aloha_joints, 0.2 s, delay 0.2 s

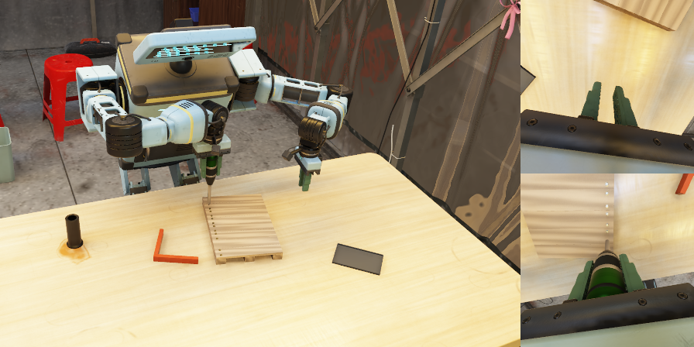R joints 128 4 -92 119 96 -86 114, 304 44 158, 1 0 -100, 0 -100 0, 37. L joints 101 70 -71 124 86 -95 135, 418 329 123, 0 0 -100, -99 13 0, 20. Torso joints 371. Base. Camera 1734 -542 1150, -74 40 -54, 42 90 9
[1.766, 1.220, -1.235, 2.157, 1.495, -1.655, 2.359, 0.18, 2.228, 0.077, -1.598, 2.078, 1.681, -1.493, 1.996, 0.34, 0.371, 0.000, 0.000, 0.000]

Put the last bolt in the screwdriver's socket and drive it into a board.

[1.766, 1.220, -1.234, 2.156, 1.495, -1.655, 2.359, 0.18, 2.220, 0.079, -1.605, 2.078, 1.674, -1.487, 1.994, 0.00, 0.371, 0.000, 0.000, 0.000]
